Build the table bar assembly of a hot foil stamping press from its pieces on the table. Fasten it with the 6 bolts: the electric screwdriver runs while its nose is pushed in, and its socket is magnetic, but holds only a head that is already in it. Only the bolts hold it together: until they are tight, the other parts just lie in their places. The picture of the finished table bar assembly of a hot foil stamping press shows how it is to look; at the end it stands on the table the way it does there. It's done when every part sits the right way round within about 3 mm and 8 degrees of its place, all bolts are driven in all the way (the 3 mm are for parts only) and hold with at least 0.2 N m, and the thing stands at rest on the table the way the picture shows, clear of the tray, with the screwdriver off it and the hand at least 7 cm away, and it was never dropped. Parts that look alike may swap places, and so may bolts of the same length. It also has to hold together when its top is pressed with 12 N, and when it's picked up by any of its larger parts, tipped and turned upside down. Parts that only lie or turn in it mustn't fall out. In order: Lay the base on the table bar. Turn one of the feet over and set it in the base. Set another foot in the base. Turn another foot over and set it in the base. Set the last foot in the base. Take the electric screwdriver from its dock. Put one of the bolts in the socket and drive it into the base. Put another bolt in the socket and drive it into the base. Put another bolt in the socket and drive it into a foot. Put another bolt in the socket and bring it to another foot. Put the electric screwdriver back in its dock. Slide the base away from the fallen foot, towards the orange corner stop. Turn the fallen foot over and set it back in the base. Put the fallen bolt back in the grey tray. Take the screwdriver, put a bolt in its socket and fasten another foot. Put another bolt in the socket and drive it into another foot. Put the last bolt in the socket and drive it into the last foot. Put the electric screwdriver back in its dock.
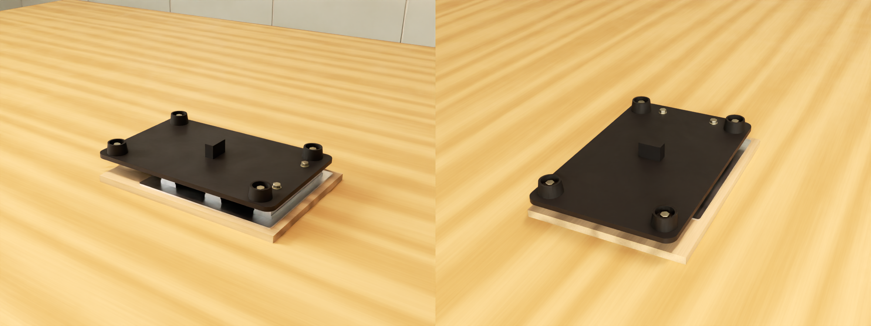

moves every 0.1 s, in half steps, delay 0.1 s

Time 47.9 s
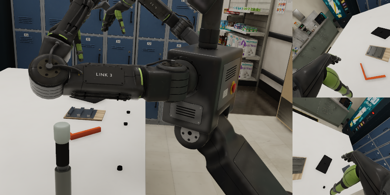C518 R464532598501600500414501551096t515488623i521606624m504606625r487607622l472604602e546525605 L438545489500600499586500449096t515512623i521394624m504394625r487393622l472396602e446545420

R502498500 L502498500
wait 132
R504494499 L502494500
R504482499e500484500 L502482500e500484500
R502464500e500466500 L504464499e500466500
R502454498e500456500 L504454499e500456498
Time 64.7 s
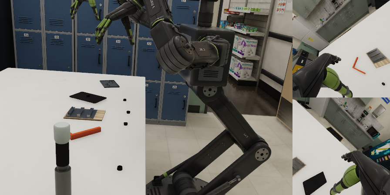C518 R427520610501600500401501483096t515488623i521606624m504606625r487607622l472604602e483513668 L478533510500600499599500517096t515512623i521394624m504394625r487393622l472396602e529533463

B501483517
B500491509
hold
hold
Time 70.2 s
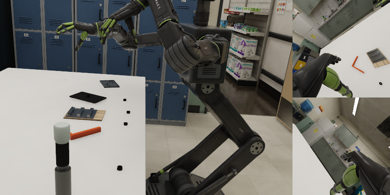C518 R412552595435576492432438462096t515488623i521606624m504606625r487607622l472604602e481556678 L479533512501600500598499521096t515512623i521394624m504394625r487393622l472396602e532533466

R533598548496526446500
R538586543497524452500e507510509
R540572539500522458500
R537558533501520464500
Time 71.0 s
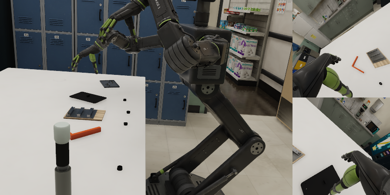C518 R429587612495600499400495493096t515488623i521606624m504606625r487607622l472604602e485561682 L480533512501600500598500521096t515512623i521394624m504394625r487393622l472396602e532533467

R509506507
hold
hold
hold
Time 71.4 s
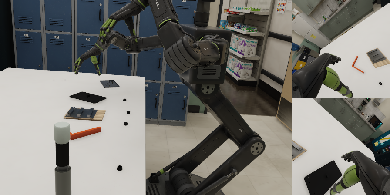C518 R431590613500600500400500496096t515488623i521606624m504606625r487607622l472604602e486561683 L480533512501600500598500521096t515512623i521394624m504394625r487393622l472396602e532533467

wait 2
Ri499500500m500495500r500499500
Ri497500500m500471496r500482501l500494503
Ri496500500m501447477r501452490l503467507
Ri496500500m502449460r502439461l507441489
Ri497500500m502471457r502459450l507445459
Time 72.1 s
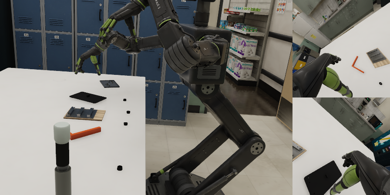C518 R431590613500600500400500496080t515488623i518605624m505561611r488568617l474580609e485561683 L480533512501600500598500521096t515512623i521394624m504394625r487393622l472396602e532533466

Rm501491473r501485464l502473455
Rm500499490r501498482l500496472
Rm500500497l501501493
Rr500500496l501500498
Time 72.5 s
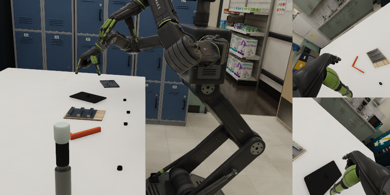C518 R431590613500600500400500496071t515488623i515604624m506544575r490540568l478538562e485561683 L480533512501600500598500521096t515512623i521394624m504394625r487393622l472396602e532533466

Rl501500498
hold
R502500500500496500500t500511501i500488501r500500499
R500504502500486500500t500512501l500501499
R500506502500474500500t500512500i500488498e511492519
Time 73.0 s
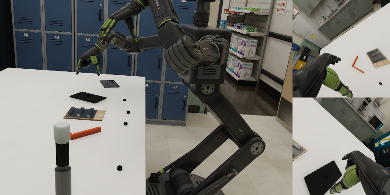C518 R431590613500600500400500493061t515494624i515596626m506544574r490540566l479539560e486561683 L480533512501600500598500521096t515512623i521394624m504394625r487393622l472396602e532533466

R502506502500464500500t500510496i500489488
R504508499500456500500t500512489i500487482
R502512502500452500500t501512484i501490486
R500512502500450500500t501509487i502490494
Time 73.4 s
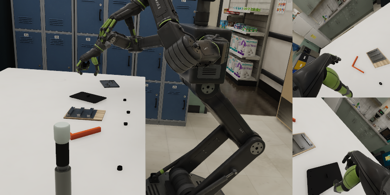C518 R431592613501600500406501465036t516511617i516578610m506544574r490540566l479539560e489560688 L480533512501600500598500521096t515512623i521394624m504394625r487393622l472396602e532533466

R502512502498448500500t501512493i501490499
R502512502498448500500i500495500
R502512500500450500500t501510499i501495500
R500512500500450502500t499499499i500498499
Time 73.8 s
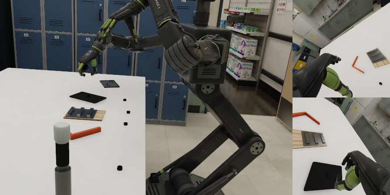C518 R431596613501600500430501429016t517525607i517569608m506544574r490540566l479539560e491560691 L480533512501600500598500521096t515512623i521394624m504394625r487393622l472396602e532533466

R500512500500448502500t500504497i502491496m500500497r500501498l500500498
R502514502500448500500t501511495i503485493r500500497
R504514501500448500500t502519493i503481491m500500497r500500497l501500497
R504514499500448500500t502513496i502489496m500500497r500500497l501501497
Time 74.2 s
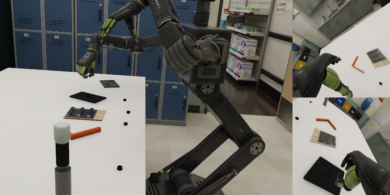C518 R431599614500600500458500409002t517533603i520556602m506544572r490540564l478539558e491561690 L479533512501600500598500521096t515512623i521394624m504394625r487393622l472396602e532533466

R502514500500448500500t500493504i497512507m500500503r500500502l500500502
R500512500500448500500t499491504i496513507r500501503l500499503
R502512498500448500500t499492504
R502512498500448502500t500498502i498503501m500500501r500500502
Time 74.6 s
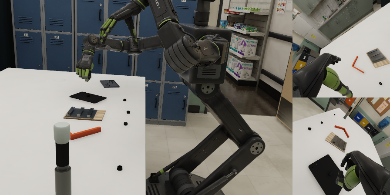C518 R431602613500600500496500400007t517531605i519562607m506544574r490541565l479539559e487563684 L479533512501600500598500521096t515512623i521394624m504394625r487393622l472396602e532533466

R502512500500448502500
R502512500500448500500
R502512500500448500500e473490453
R502512502500448500500
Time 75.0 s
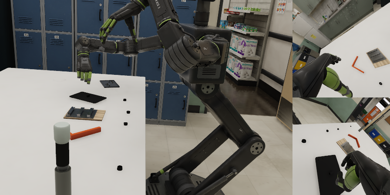C518 R431605613500600499536499407008t518531607i518564608m506544574r490540566l479539559e482564675 L480533512501600500598500521096t515512623i521394624m504394625r487393622l472396602e532533466

R502512502502448502500
R502514502502450502500
R502512500500450500500
R502512500500452500500
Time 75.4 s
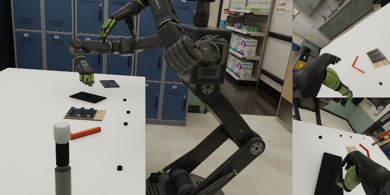C518 R431609613500600499572500431008t518531607i518564608m506544574r490540566l479539559e476561662 L480533512501600500598500521096t515512623i521394624m504394625r487393622l472396602e532533466

R502508500500458500500
R502508502500468500500
R500506502502476502500
R500502502502484502500
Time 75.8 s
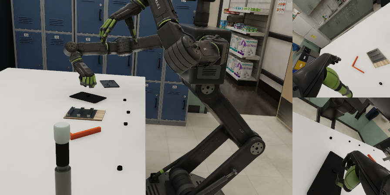C518 R431611613500600499586500450008t518531607i518564608m506544574r490540566l479539559e474560654 L479533512501600500598500521096t515512623i521394624m504394625r487393622l472396602e532533466

R502500500500492500500
hold
hold
hold
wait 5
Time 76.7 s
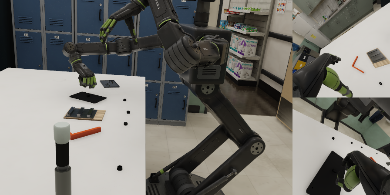C518 R431611613500600499589500455008t518531607i518564608m506544574r490540566l479539559e473559652 L480533512501600500598500521096t515512623i521394624m504394625r487393622l472396602e532533466

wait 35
R502504502
R506518501
R508530501
R507534503
R504532501
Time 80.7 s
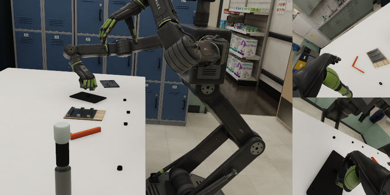C518 R431615613500600500589500455008t518531607i518564608m506544574r490540566l479539559e474561652 L480533512501600500598500521096t515512623i521394624m504394625r487393622l472396602e532533466

R504526501
R502522502
R500518502
R500514502
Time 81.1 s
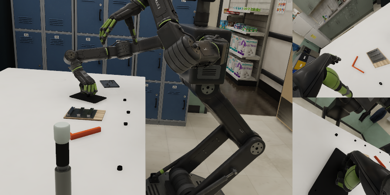C518 R432622613500600500589500455008t518531607i518564608m506544574r490540566l479539559e475563650 L480533512501600500598500521096t515512623i521394624m504394625r487393622l472396602e532533466

hold
R502500500
Rt500503500i500497500
Rt500506497i501495498m500500499r500500499
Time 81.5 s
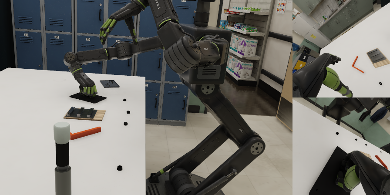C518 R431624613500600500589500455008t518531607i518564607m506544574r490540566l479539559e475564649 L480533512501600500598500521096t515512623i521394624m504394625r487393622l472396602e532533466

Rt501514493i502488494m500500497r500500497l500501498
Rt502519490i503483490m500500497l501500497
R502494502t502513494i503488494m500500497r500500497l501501497
Rt501511494i501489494m500500497r500500497l501501498
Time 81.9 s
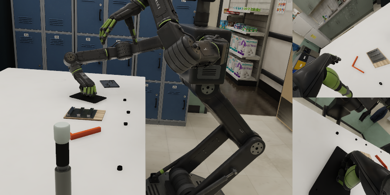C518 R431624613500600499589500455000t518538604i520558606m506544571r490540563l479539557e475564648 L479533512501600500598500521096t515512623i521394624m504394625r487393622l472396602e532533466

Rt501509495i501490495m500500497r500500497l500500498
Rt501506496i502493496m500500497r500500497l500500498
Rt501508496i502491495m500500497r500500497l500500498
R502498502t501507496m500500497l500501498
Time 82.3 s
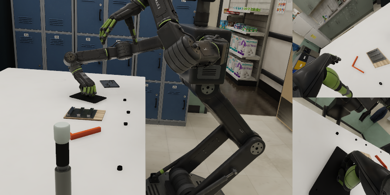C518 R431624613500600499589500455000t518538605i519558607m506544567r490540560l479540554e475564649 L480533512501600500598500521096t515512623i521394624m504394625r487393622l472396602e532533466

Rt501512492i502488492m500500497r500501498l500501498
Rt502517489i503484489m500501498
Ri503483488m500501498r500501498l500501499
Rt502519488i502481488r499501499l500501499
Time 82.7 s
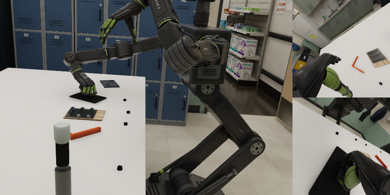C518 R431624613500600500589500455000t518539605i519558607m506545564r490541557l478541552e475564649 L480533512501600500598500521096t515512623i521394624m504394625r487393622l472396602e532533466

Ri504481487
Rt503520487r500501499
Rr500502499
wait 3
R502496502
R500494502
R500490502
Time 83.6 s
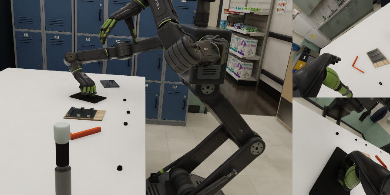C518 R431623613500600500589500455000t517539605i518558607m506545563r490543556l478542551e475564649 L479533512501600500598500521096t515512623i521394624m504394625r487393622l472396602e532533466

R502486500i505480486
R504482499
R504480499i505480485
R502484502
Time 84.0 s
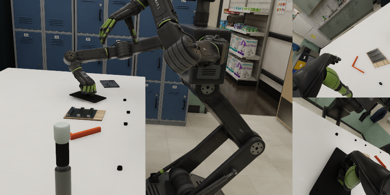C518 R432622613500600500589500455000t517539606i518557608m506545563r490543556l478542551e475564650 L479533512501600500598499521096t515512623i521394624m504394625r487393622l472396602e532533466

hold
hold
hold
Ri505480484
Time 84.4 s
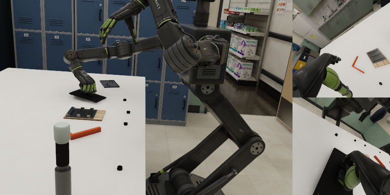C518 R431621613500600500589500455000t516539606i518557608m506545563r490543556l478542551e474563650 L479533512501600500598500521096t515512623i521394624m504394625r487393622l472396602e532533466

Rt505519486
hold
hold
hold
hold
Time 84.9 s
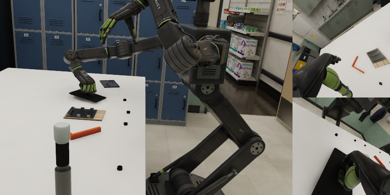C518 R431621613500600500589500455000t517539606i518557608m506545563r490543556l478542551e474563650 L479533512501600500598500521096t515512623i521394624m504394625r487393622l472396602e532533466

R504492501
R502480500e496488503
R502462500
R501446496500506500500
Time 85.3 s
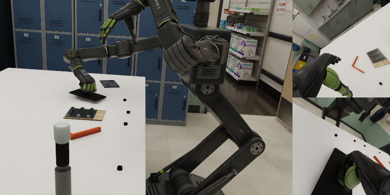C518 R431619613500600500589500455000t517539606i518557608m506545563r490543556l478542551e474562651 L479533512501600500598500521096t515512623i521394624m504394625r487393622l472396602e532533466

R505440491500514500500
R506452487500524500500
R506468483500532500500
R505480481500538500500
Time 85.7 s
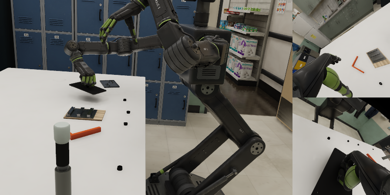C518 R432609611500600500582500443000t517539606i518557608m506545563r490543556l478542551e474560656 L480533512501600500598500521096t515512623i521394624m504394625r487393622l472396602e532533467

R505480479500540500500
R505484479500540500500e510504527
R505486477498540500500
R506486475498540500500
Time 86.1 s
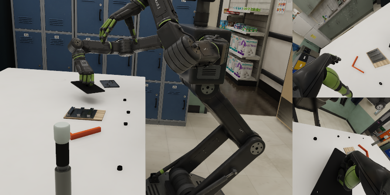C518 R432606605500600500558500419000t517539606i518557608m506545563r490543556l478542551e477562663 L479533512501600500598499521096t515512623i521394624m504394625r487393622l472396602e532533466

R506488473500540500500
R506488473500540500500t504519487
R508488473498540500500
R508488475498540500500
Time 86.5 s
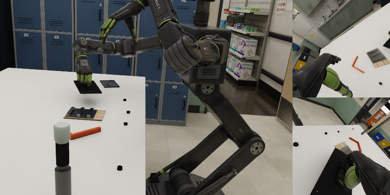C518 R433605600500600501535501406000t517539606i518557608m506545563r490543556l478542551e479564667 L479533512501600500598499521096t515512623i521394624m504394625r487393622l472396602e532533466

R507488477498538500500e507500519
R506490475500538500500
R504490473500540500500
R506492473498540500500
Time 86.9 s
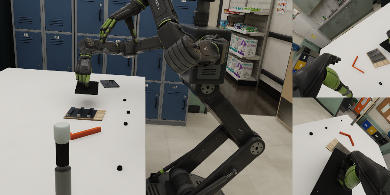C518 R434603593500600501502501400000t517539606i518557608m506545563r490543556l478542551e481565672 L479533512501600500598500521096t515512623i521394624m504394625r487393622l472396602e532533466

R506492473498540500500
R506492473500540500500
R508494473500540500500i505480483
R508494473500540500500
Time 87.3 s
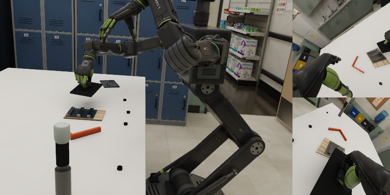C518 R435603588501600501475501403000t517539606i518557608m506545563r490543556l478542551e481565672 L479533512501600500598500521096t515512623i521394624m504394625r487393622l472396602e532533466

R506494473500540500500
R506494473500540502500
R506494473498540502500
R506494473498540500500
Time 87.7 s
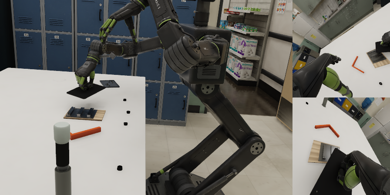C518 R436603582500600501447501415000t517539606i519557608m506545563r490543556l478542551e481566670 L479533512501600500598500521096t515512623i521394624m504394625r487393622l472396602e532533466

R504496473500540500500
R505498475500538500500
R505498475500540500500
R506498475500540500500e492504461
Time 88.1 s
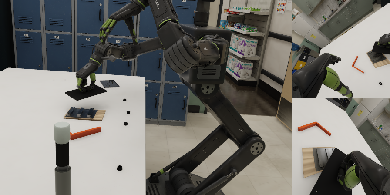C518 R437604576501600500425501434000t517539606i519557608m506545563r490543556l478542551e479568664 L479533512501600500598500521096t515512623i521394624m504394625r487393622l472396602e532533466

R508498475500540500500
R506498475500540500500
R508502475500540500500
R506500473500538500500
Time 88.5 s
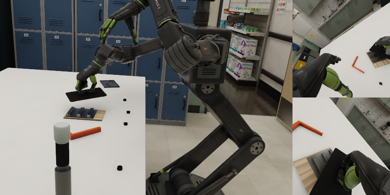C518 R438605569501600500407501464000t518539606i519557608m506545563r490543556l478542551e478571652 L479533512501600500598499521096t515512623i521394624m504394625r487393622l472396602e532533466

R506498473500538500500
R504498473500540502500
R504502473500538502500
R507506477500534500500
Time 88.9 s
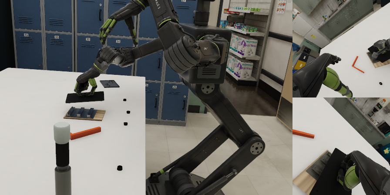C518 R438606563501600500401501489000t518539606i519557608m506545563r490543556l478542551e478572642 L480533511501600500598500521096t515512623i521394624m504394625r487393622l472396602e532533466

R506506483500530500500
R503510490500520502500e504502469
R503516495500510502500
R502512500
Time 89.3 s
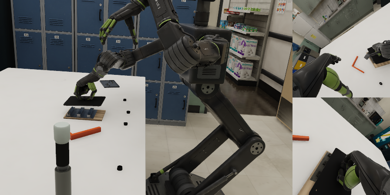C518 R439610560501600500400501509000t518539606i519557608m506545563r490543556l478542551e479573633 L480533511501600500598500521096t515512623i521394624m504394625r487393622l472396602e532533466

Rt504519487
R502494502500500500500
hold
hold
